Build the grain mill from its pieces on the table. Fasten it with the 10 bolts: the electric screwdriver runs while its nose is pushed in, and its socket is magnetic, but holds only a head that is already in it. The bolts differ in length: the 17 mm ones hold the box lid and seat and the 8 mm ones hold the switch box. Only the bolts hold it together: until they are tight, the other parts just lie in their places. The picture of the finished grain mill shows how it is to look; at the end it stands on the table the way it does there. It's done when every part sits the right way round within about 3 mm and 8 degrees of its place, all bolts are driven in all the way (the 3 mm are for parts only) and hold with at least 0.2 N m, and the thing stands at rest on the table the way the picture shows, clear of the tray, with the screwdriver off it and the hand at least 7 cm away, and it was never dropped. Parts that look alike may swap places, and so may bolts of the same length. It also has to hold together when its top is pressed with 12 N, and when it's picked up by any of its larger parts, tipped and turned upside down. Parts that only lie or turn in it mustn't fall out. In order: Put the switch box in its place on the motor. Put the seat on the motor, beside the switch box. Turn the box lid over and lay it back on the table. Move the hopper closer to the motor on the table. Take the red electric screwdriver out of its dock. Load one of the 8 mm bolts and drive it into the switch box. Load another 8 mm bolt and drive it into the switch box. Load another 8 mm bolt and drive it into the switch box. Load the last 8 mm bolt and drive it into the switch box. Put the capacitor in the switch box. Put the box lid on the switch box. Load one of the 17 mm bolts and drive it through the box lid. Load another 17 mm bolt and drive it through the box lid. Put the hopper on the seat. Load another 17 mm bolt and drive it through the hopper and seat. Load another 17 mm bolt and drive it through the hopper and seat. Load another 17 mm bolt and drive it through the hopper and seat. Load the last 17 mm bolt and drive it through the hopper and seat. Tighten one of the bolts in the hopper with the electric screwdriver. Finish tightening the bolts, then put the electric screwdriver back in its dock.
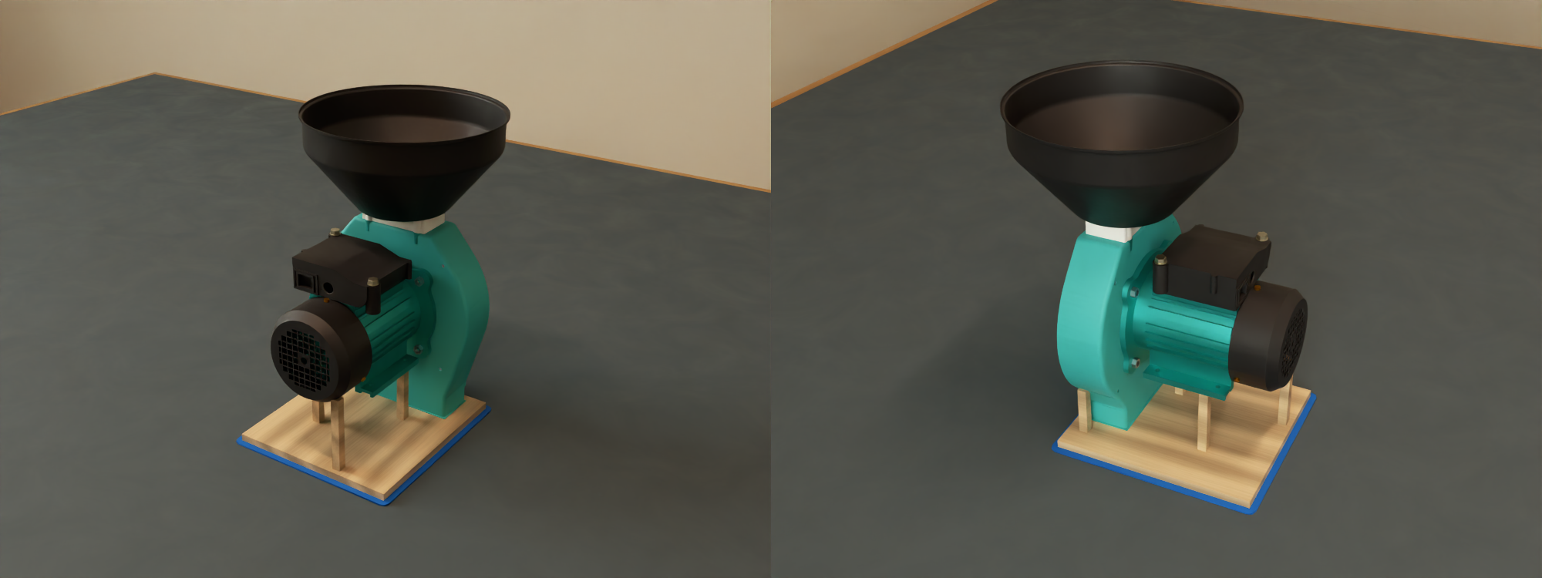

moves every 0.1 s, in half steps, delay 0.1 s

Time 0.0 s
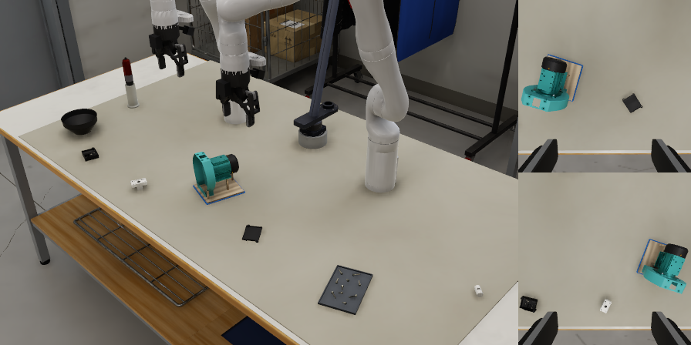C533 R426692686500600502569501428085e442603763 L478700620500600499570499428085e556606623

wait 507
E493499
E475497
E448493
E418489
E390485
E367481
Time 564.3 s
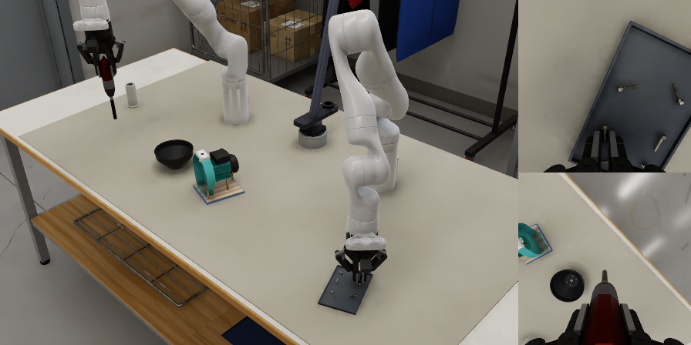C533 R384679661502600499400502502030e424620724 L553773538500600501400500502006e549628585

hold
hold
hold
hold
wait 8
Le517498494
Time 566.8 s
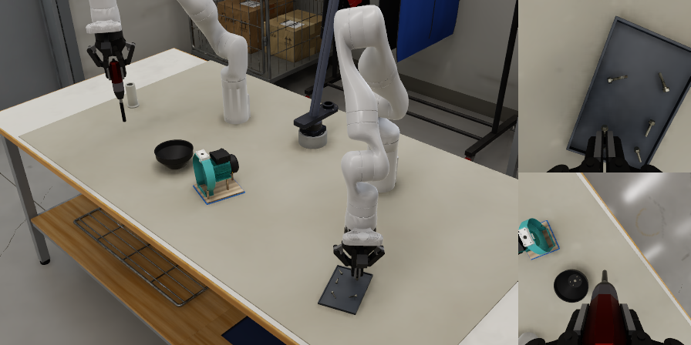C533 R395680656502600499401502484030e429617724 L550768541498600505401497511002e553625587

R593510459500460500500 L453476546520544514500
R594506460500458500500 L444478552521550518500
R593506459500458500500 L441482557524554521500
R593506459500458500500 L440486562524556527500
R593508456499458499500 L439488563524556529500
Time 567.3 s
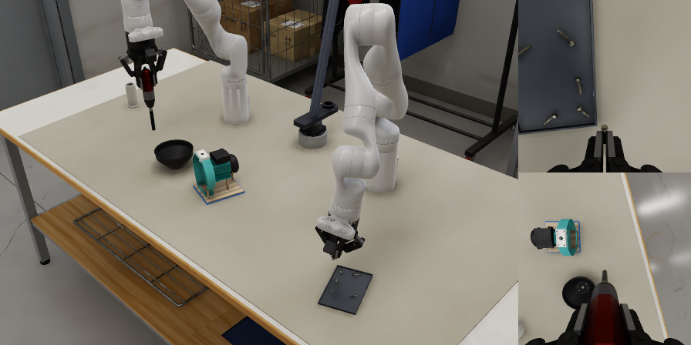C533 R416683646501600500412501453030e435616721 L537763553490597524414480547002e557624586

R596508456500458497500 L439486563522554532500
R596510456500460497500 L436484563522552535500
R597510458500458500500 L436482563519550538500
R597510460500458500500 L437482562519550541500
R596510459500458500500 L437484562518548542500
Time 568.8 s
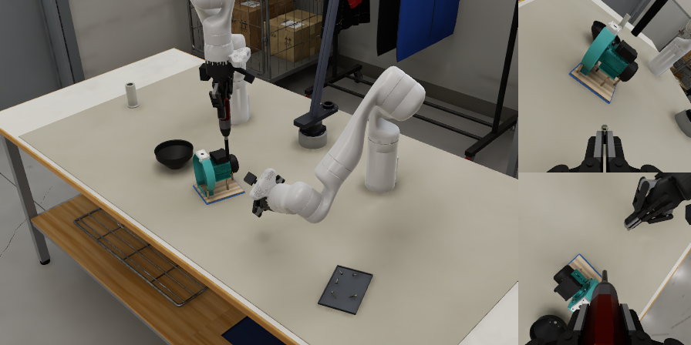C533 R468695623502600501472502404030e453626699 L488748602464545582563447557002e570654557

L439482563507520562500e491586463
L440484559505516561500
L447484552505512555500
L455486543505508547500
L466488532503506537500
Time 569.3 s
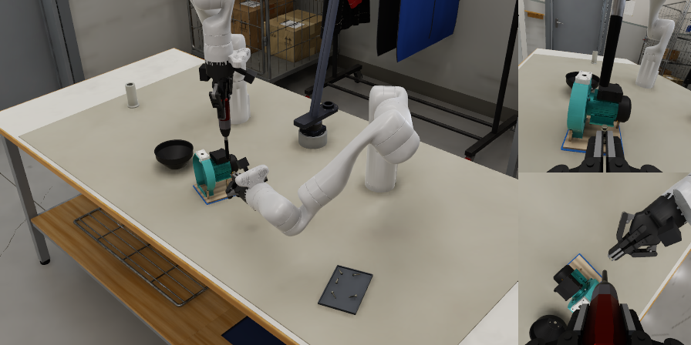C533 R468695623502600501472502404030e453626699 L473743617461521589589486543002e568676548

L476490524503504525500
L489494511502500513500
hold
hold
hold
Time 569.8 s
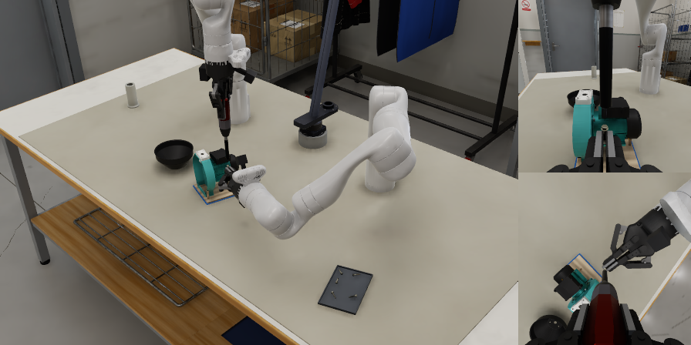C533 R468695623502600501472502404030e453626699 L469741621459513590591499541002e566686546

hold
L500500500
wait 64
L500498500
L500494500
L500488500
L500486500
L501484499
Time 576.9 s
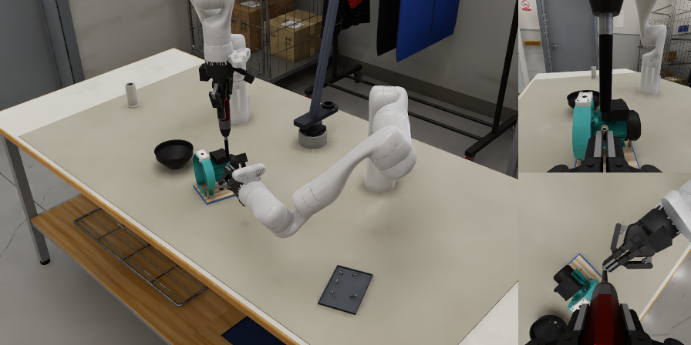C533 R468695623502600501472502404030e453626699 L469739621460513590591499541002e567685546

L501482499
L500484500
R500498500500504500500 L500488500
R500498500500508500500 L500492500501500501500
R500498500500514500500 L500494500
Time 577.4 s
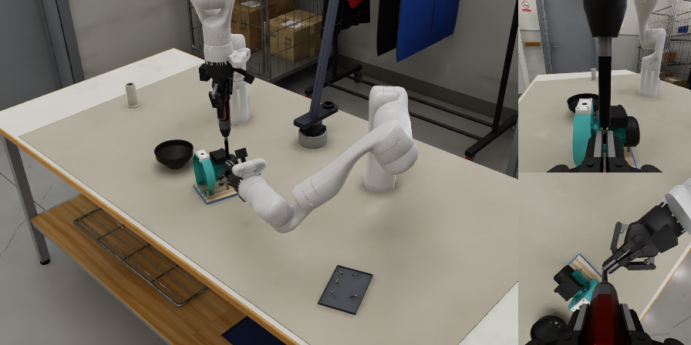C533 R468695623502600501470502405030e453626699 L469736621460513590591499541002e567682547

R500498500500522500500
R500500500500528500500
R500500500500532500500
R500500500500534500500
R500500500500536500500
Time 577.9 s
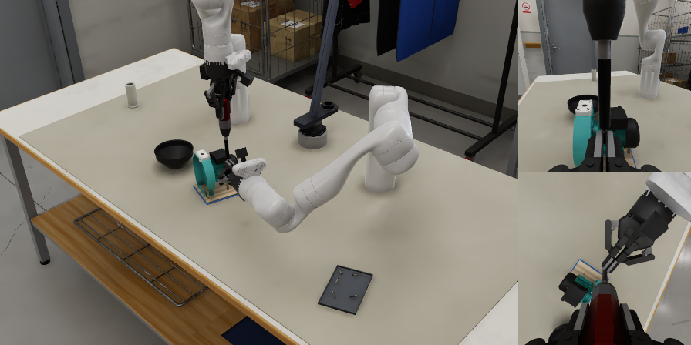C533 R468695623502600501449502414030e454626699 L469735621460513591591500541002e568682547

R501500501500536500500
R501500501499536501500
R500498500500536500500
R500500500500536500500
R500500500500536500500
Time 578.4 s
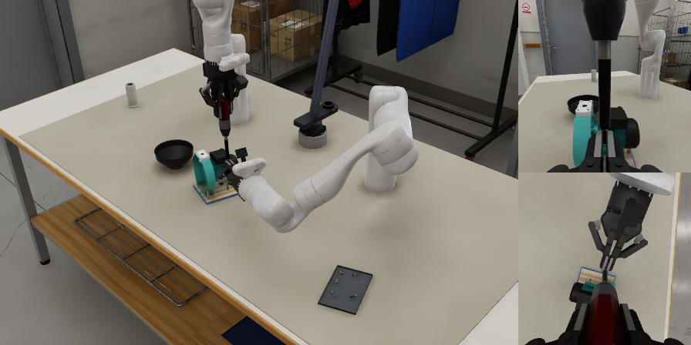C533 R468695623502600500424502435030e455625700 L469735621460513591591500541002e568682547

R500498500500536500500
R500500500500536500500 L500498500
R500500500500536500500
R500498500500536500500
R500498500500534500500
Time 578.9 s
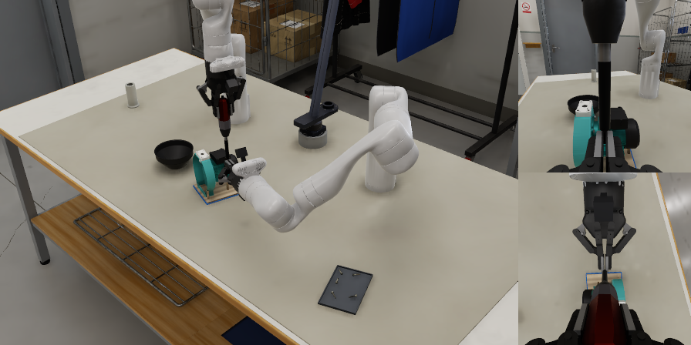C533 R468695623502600500407502463030e457624700 L469735621460513591591500541002e568682547

R500498500500532500500
R501498501499526501500 L500500500
R501498501499520501500 L500498500
R500498500500510500500 L500496500
R499498499501500499500
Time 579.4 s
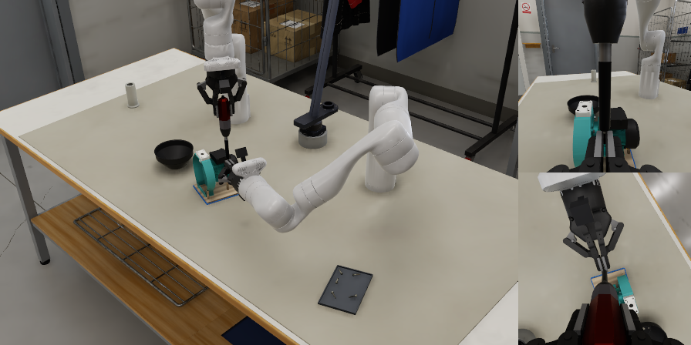C533 R468695624502600499401501487030e458623701 L469735621460513591591500541002e568682547

R499500499500496500500 L500496500
R500500500500494500500
R500500500500494500500
hold
L500500500
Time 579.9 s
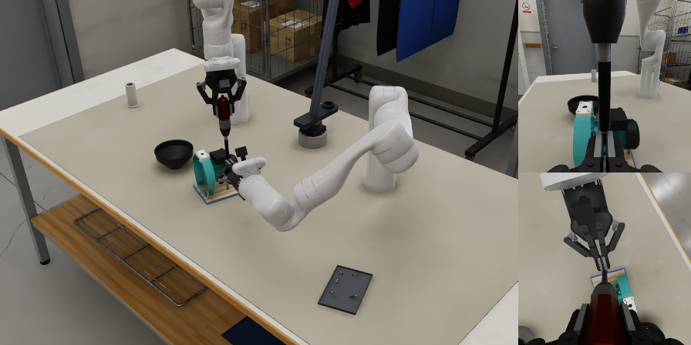C533 R468695623502600499401502483030e458624700 L469734621459513590591500541002e568681547

hold
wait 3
Re514494505 Le532558484
Re514494505
hold
hold
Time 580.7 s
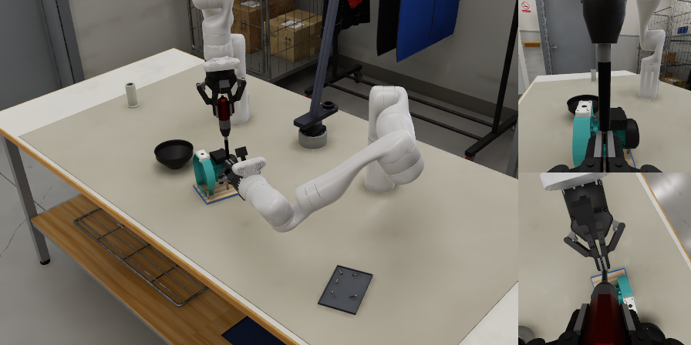C533 R468695623502600499401502483030e459623701 L469735621460513590591500541002e572688545

L500500500
hold
hold
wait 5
L500498500500500500507
hold
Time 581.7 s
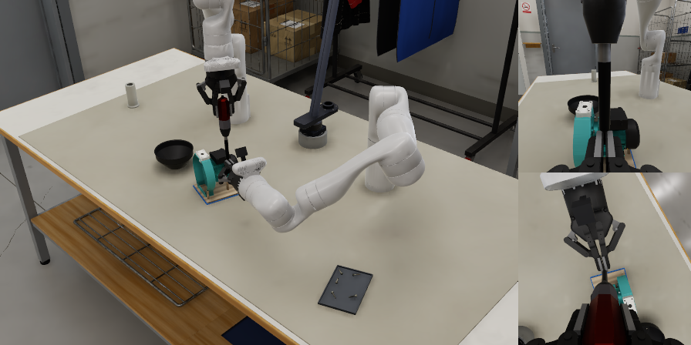C533 R468695623502600499401502483030e460623700 L469735621459513591591500541002e572689545

L500500500500500500514
L500500500500500500503
L500502500
hold
hold
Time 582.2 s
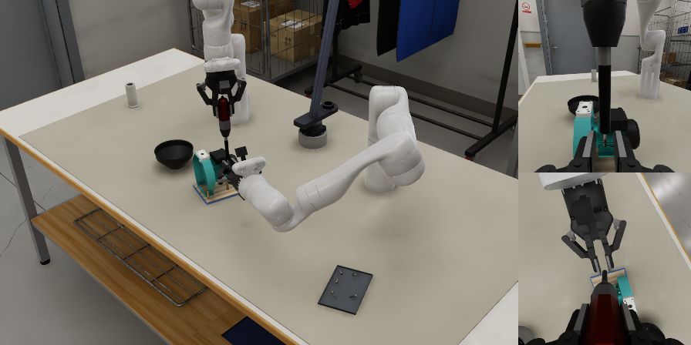C533 R468695623502600499401502483030e460623700 L469734621459513590591500541009e572688545

hold
L500500500500500500503
hold
hold
L503498494
L508498486
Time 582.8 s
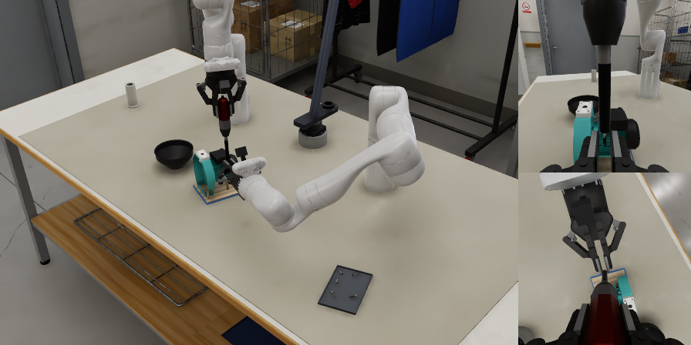C533 R468695623502600499401502483030e460623700 L469735621459513590591500541011e572689545

R500494500 L515498470497500500500
R500488503500498500500 L521502459494500497500
R500484511500490500500 L532506444486502495500
R497484520500482500500 L539512434480502492500
R492488534500470500500 L548518427474502489500
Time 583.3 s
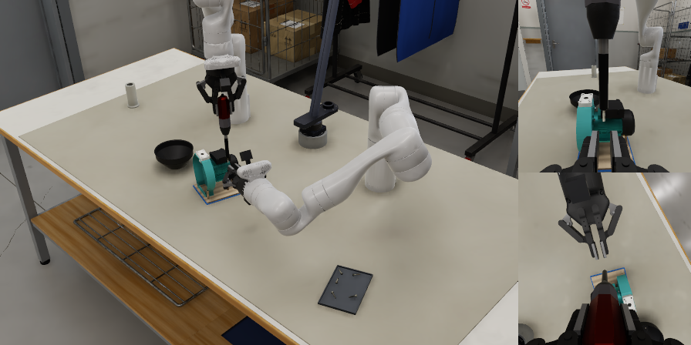C533 R468693624502600499402502480030e460623701 L473735613460518590591500541011e576684545

R491496547500460500500 L557526421469502486503
R488502558500448500500e468464561 L561526417463502486503
R485506567500440500500e449470562 L560526416462502485503
R484510571500438500500e436476560 L560528419463502484495
R487510571501438499500e436482557 L561528420463504484500
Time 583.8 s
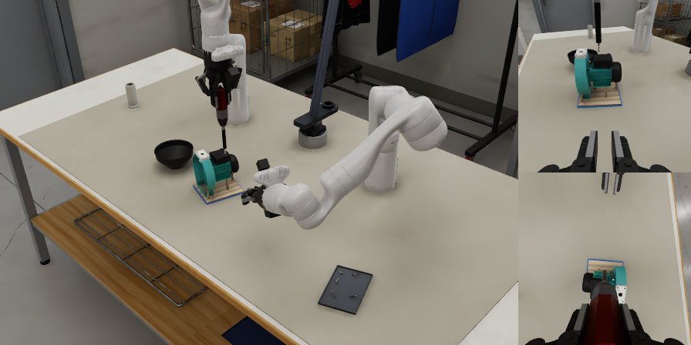C533 R465693637502600500417501444030e453615714 L488741592464547581592501540014e583667550

R488508567501440499500e444488552 L560526419464504485500
R485510561501444499500 L555524420464502485500
R488512555500450500500 L554526419464502485500
R492516548501458501500 L557526419462504485500
R495518537503470500500 L558528417460502484500
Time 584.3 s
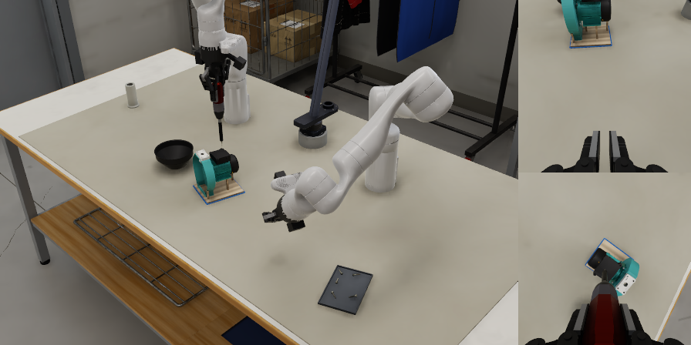C533 R462697653502600500457501410030e441610729 L503748571474574562593501538009e585653556

R496516524501482499500 L558524414460502484503
R497512511500492500500 L561524414463502484503
R500504506500496500500 L560522416462502485503
L560522419460502484496
L560522419460502484500
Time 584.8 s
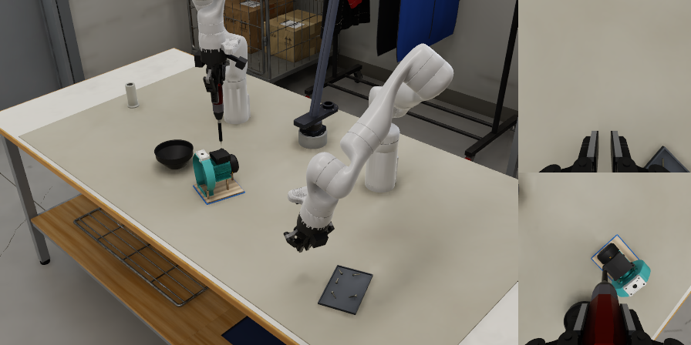C533 R461700659502600501472502404030e440609734 L518755549486593534593501536012e585643563

L557520424464502485500
L550520431467502488500
L539516443472502489500
L531512457479502490500
L519508474486500495500
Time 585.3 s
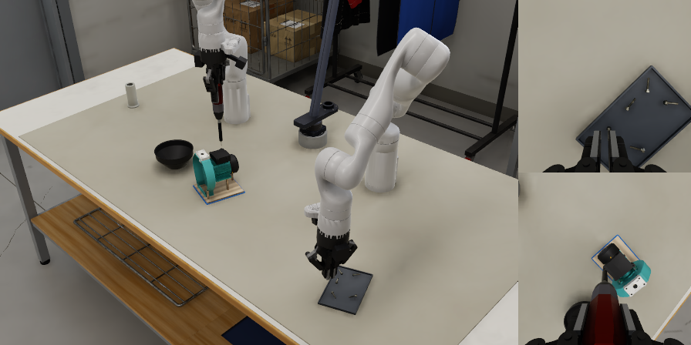C533 R461700659502600501472502404030e440609734 L532761530498600505594500534007e583636569

L508504489
hold
hold
hold
hold
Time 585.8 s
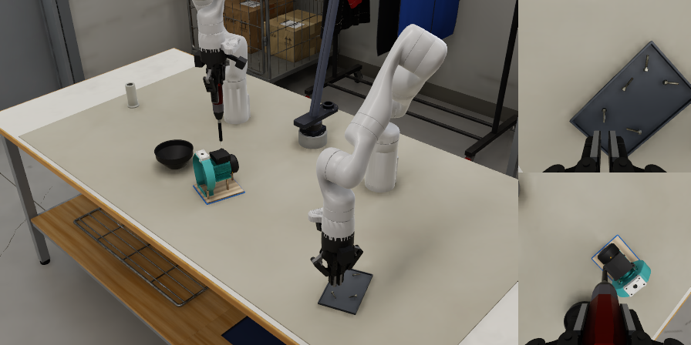C533 R461700659502600501472502404030e440609734 L535762526501600499594500534007e583635570

hold
hold
hold
hold
hold
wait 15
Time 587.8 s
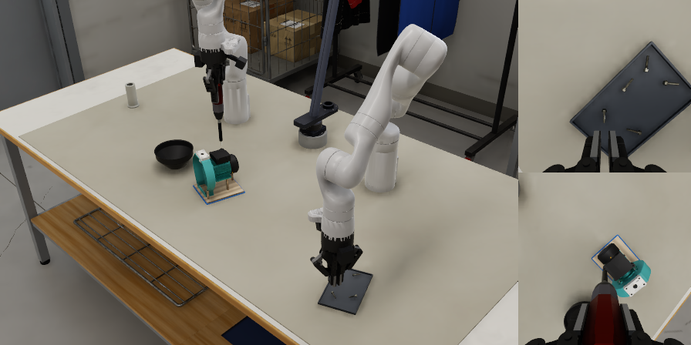C533 R461700659502600501472502404030e440609734 L535762526501600499594500534007e582635570

hold
hold
hold
hold
hold
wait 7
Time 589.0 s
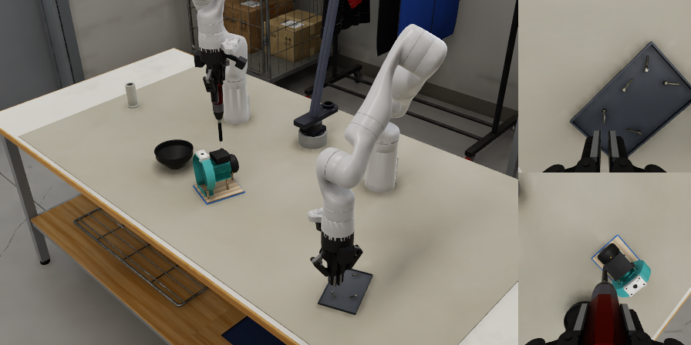C533 R461700659502600501472502404030e440609734 L535762526501600499594500534007e582635570

hold
hold
hold
hold
hold
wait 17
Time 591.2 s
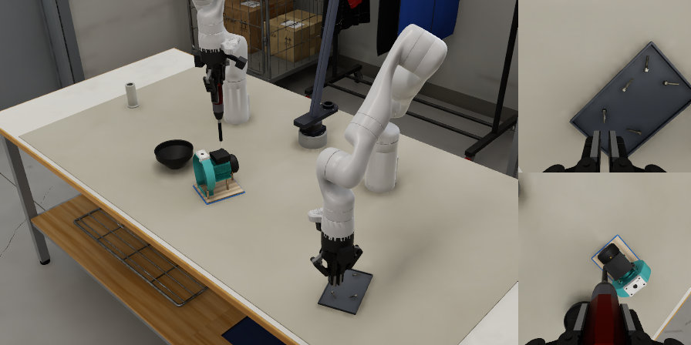C533 R461700659502600501472502404030e440609734 L535762526501600499594500534007e582635570

hold
hold
hold
hold
hold
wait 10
